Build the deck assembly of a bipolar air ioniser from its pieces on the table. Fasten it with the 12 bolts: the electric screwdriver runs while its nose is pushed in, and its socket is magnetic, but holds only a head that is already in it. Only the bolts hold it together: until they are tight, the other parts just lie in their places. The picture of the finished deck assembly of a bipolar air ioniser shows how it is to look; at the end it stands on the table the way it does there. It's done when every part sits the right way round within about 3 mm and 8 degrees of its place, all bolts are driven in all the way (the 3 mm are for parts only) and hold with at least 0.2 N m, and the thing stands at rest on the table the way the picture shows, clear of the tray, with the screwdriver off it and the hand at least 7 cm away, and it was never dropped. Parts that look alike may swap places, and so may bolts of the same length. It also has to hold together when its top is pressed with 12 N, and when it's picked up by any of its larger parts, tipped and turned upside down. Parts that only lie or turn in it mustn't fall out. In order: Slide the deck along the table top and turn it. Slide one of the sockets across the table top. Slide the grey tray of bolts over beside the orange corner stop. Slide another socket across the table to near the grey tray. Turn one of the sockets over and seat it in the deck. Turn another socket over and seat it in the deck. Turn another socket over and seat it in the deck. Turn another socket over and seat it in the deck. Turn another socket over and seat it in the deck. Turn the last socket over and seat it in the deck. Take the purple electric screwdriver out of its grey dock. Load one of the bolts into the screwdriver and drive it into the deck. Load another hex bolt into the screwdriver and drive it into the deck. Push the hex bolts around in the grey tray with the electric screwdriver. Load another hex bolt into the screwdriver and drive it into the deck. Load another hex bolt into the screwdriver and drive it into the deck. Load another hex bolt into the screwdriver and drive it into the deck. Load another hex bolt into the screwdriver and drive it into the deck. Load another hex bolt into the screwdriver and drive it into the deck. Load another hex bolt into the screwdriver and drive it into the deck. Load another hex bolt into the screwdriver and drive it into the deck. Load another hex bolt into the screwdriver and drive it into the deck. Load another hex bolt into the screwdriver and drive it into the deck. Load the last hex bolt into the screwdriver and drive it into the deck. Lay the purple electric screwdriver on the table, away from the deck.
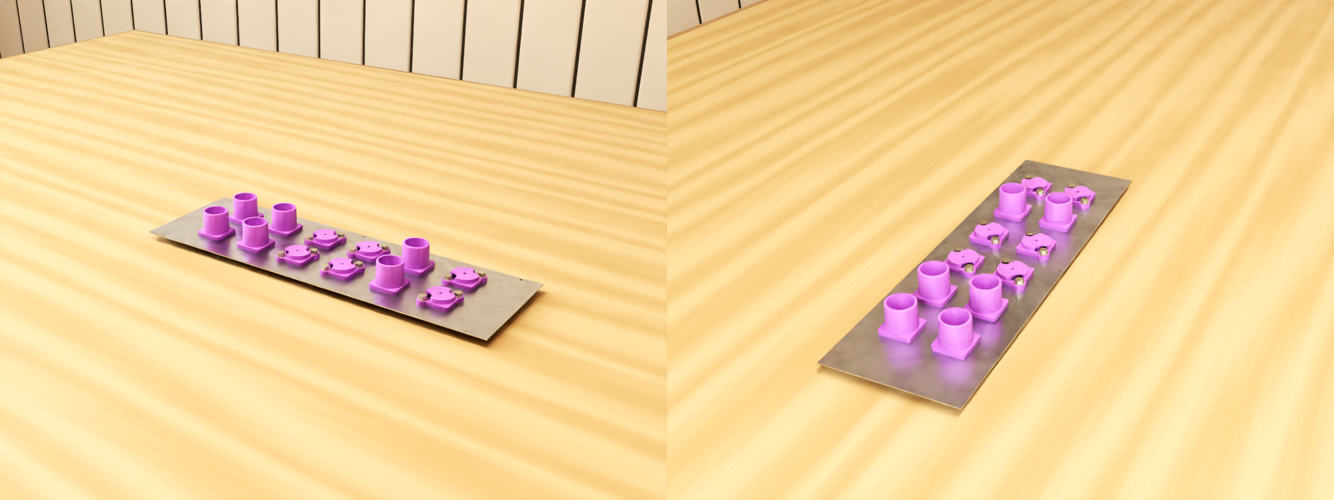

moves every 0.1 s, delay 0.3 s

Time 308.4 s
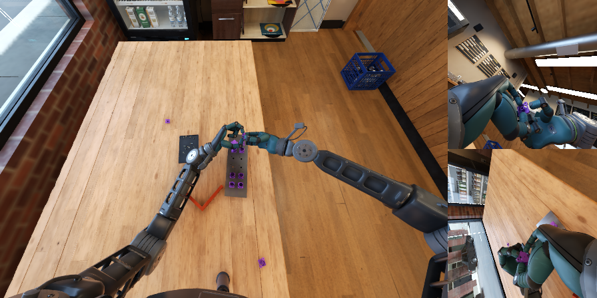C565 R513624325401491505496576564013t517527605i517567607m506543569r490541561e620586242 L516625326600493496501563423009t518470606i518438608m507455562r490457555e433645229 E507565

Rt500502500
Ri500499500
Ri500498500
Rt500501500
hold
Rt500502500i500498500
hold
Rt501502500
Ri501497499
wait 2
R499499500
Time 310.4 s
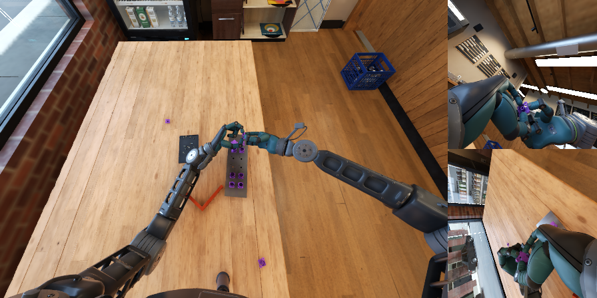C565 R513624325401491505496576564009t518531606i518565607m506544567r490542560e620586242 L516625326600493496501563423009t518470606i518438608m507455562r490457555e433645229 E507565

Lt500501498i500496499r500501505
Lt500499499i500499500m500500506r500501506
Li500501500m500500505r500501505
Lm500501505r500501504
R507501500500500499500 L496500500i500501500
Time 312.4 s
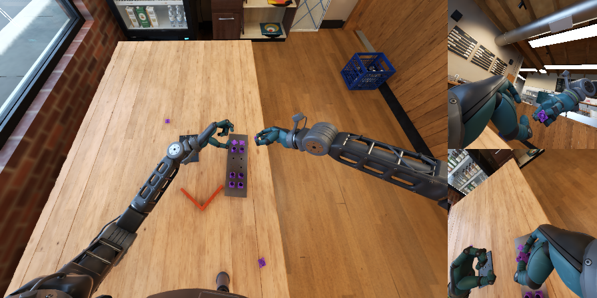C565 R529630318416554492528555579008t518531606i518564607m506544567r490542560e624562241 L508628322596526493478563426017t517476607i517430607m507457574r490460566e408641234 E507565

R503501498504495483500 L496500501502501510500
R503502497505494483500 L496500500502501510500
R502502497505494483500 L496501499501500510500
R501503497505494483500 L496500499501501510500
R501503498505493484500e488487512 L496500499501501509500
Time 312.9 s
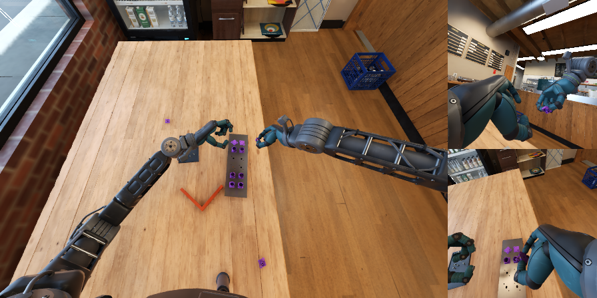C565 R532631317439579490535538586008t518531606i518564607m506544567r490542560e620555246 L506629322589544492465560428017t517476607i517430607m507457574r490460566e396633241 E507565

R501503498505492484500 L496500499501501509500
R501504498505492484500t500502500 L497501499501501510500
R500507497505491485500i500498500 L497502499501501510500
R499506498505489486500 L496500500502501510500
R499506498505488487500t500503499 L497500500502501510500
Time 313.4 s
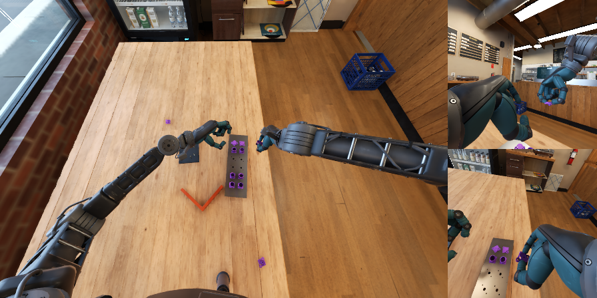C565 R530633319467594492531518593008t518531606i518563607m506544567r490542560e610550256 L500630325580559493454554430017t517476607i517430607m507457574r490460566e385623251 E507565

R499507498505487489500i500498499 L497501499501501510500
R498508498504485491500e493496504 L497501499501501510500
R497509498503484492500 L497500500501501510500
R495509499503483494500e502510500 L496500500501501510500
R495510500502482497500 L496500500502501510500e497491509
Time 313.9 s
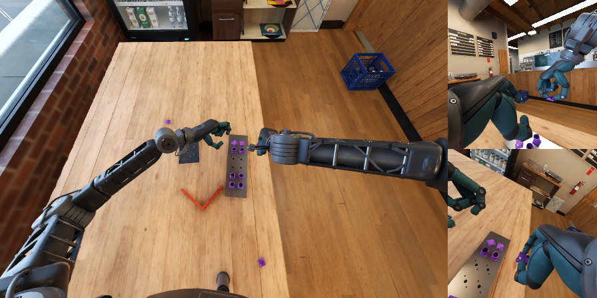C565 R531637319492600497512504599007t517531606i518563607m506544567r490542560e606548260 L498631325567574493443546432017t517476607i517430607m507457574r490460566e382618255 E507565

R495511499501482499500 L497501499502501510500
R494510500500482500500e505509498 L498501499501501510500
R494510501500482500500e507515497 L497502500501501510500
R494510501500482500500 L497501500501501510500
R494509501500482501500 L497502499501501510500
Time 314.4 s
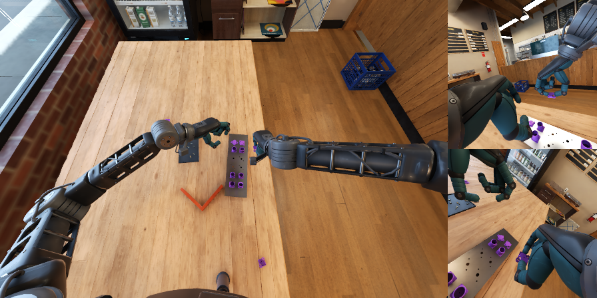C565 R528641318500600500479500598007t517531606i518563607m506544567r490542560e607551259 L495631325552585494434536434017t517476607i517430607m507457574r490460566e382612260 E507565

R494509500500481501500e500503501 L498501499502501510500
R495510500500481500500e500506501 L497501499502501510500
R495510500500482500500e499507502 L496501499501500510500
R494511499500482500500e497506503 L496501499501500510500
R494510500500482500500e495504505 L497500499501501510500
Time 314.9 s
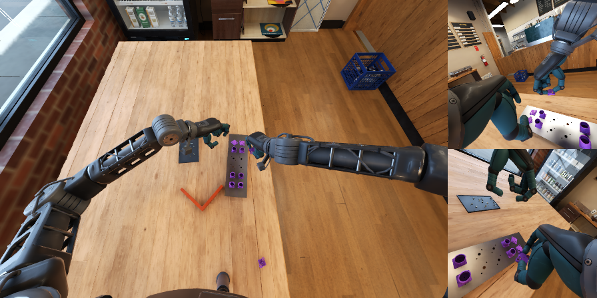C565 R525647318500600500447500585007t517531606i518563607m506544567r490542560e608554259 L493632325536593496427525436017t517476607i517430607m507457574r490460566e383609264 E507565

R495510500500481500500e494504506 L497501499501501510500
R494508500500481501500i500498500e495506505 L497501500501501510500
R494510500500482500500e497515504 L497502500501501510500
R494510500500482500500 L496502499501501510500
R494510500500481500500 L495501500502501510500
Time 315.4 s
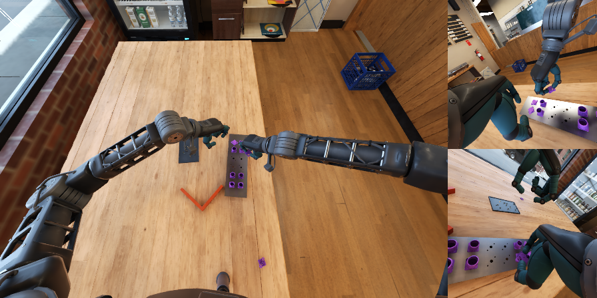C565 R522652318500600500421500562007t517531606i518563607m506544567r490542560e605557262 L490633324517598498423512437017t517476607i517430607m507457574r490460566e385607269 E507565

R494510500500481500500 L492502501501501508500i500499500
R494509500500481500500 L487501501
R494509501500481500500 L485501501500500502500t500501500i500499500
R494509501500482500500 L486500501
R496507500501486501500 L492500501
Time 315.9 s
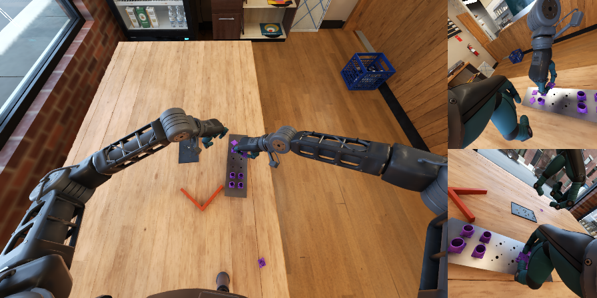C565 R519658318500600500405501531007t517532606i518563608m506544567r490542560e604570263 L486634325501600500421501439017t517476607i517430607m507457574r490460566e386605271 E507565

R498504500 L497500500
R500501500
R500499500500500499500
hold
R500500500
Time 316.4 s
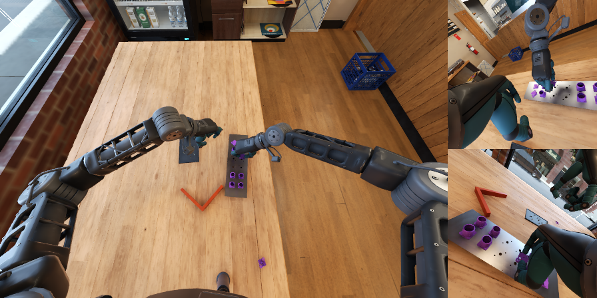C565 R517661319499600500400499509007t517532606i518563608m506544567r490542560e602577264 L482634325500600500421500438019t517477607i517429607m507457574r490460566e383604269 E507565

hold
hold
hold
hold
hold
hold
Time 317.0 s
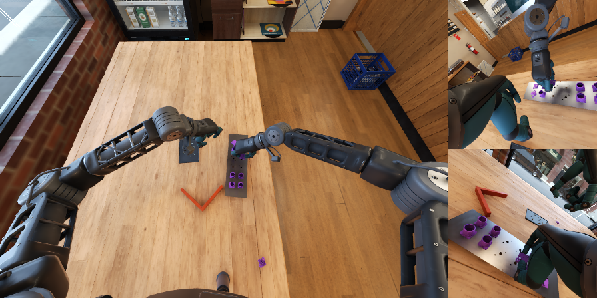C565 R517661319500600500400500509007t517532606i518563608m506544567r490542560e601577264 L481634325500600500421500438019t517477607i517429607m507457574r490460566e383604270 E507565

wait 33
R500504500501499501500
R501510499503497501500
R501513498504496501500e501506498
R500512498504496502500
R500508499
R500503499501499500500
R500500500
